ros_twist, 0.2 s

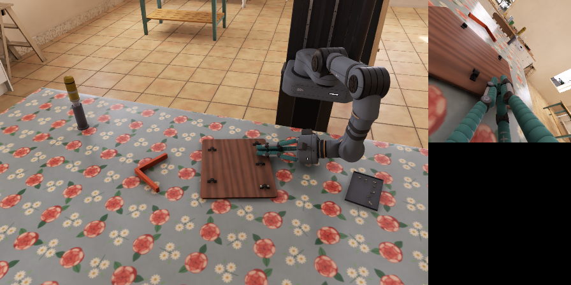R 468 -119 31, 1 -97 -24, 0 -24 97, 9. Base. Camera 1396 16 766, -76 -25 -60, -31 95 -1

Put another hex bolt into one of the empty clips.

twist: {linear: {x: 0.000, y: 0.000, z: -0.015}, angular: {x: 0.00, y: 0.00, z: 0.00}}
gripper: {position: 0.007}
cmd_vel: {linear: {x: 0.000, y: 0.000}, angular: {z: 0.00}}
